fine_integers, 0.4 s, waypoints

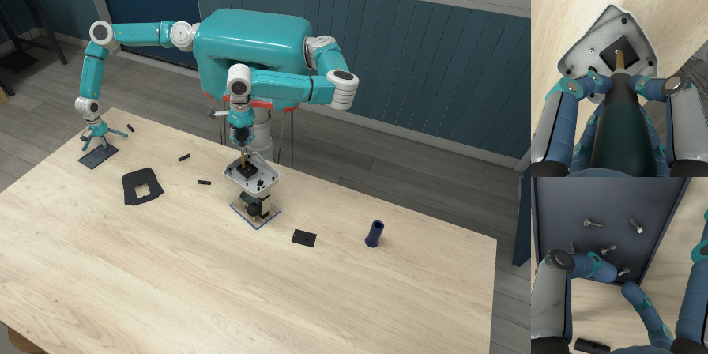R 315 -625 10, -1 0 -100, -73 -68 1, 12, tips 0 -13 111, 92 0 112, 0 12 111, -96 0 108. L 451 104 339, -1 -4 -100, -34 -94 4, 22, tips 0 20 122, 18 0 123, 0 -16 123, -18 0 123. Base. Camera 1230 432 1079, -64 -21 -74, -30 96 -1
31474,-62481,1044,28787,-12500,-88,1161,0,-1271,11086,9222,0,11203,0,1230,11099,-9602,0,10824,45055,10380,33915,30557,-5426,-122,2242,0,2002,12239,1756,0,12266,0,-1580,12262,-1808,0,12273,0,0,0

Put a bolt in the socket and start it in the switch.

31460,-62585,110,28758,-12545,-75,1189,0,-1329,11085,9614,0,10810,0,1263,11119,-9609,0,10816,38603,7482,35388,26235,-4661,938,771,200,-298,10938,-1349,0,10116,900,1622,9960,1096,0,10285,-1,0,1
